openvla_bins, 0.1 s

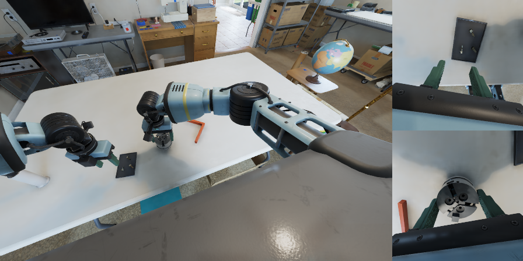R -156 38 610, 0 60 80, -100 8 -6, 75. L -334 124 496, 0 60 80, 99 -9 6, 50. Base. Head -20 53. Camera 578, 0 -60 -80

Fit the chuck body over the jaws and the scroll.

128 129 129 128 128 128 152 128 128 128 128 128 128 116 128 128 128 128 128
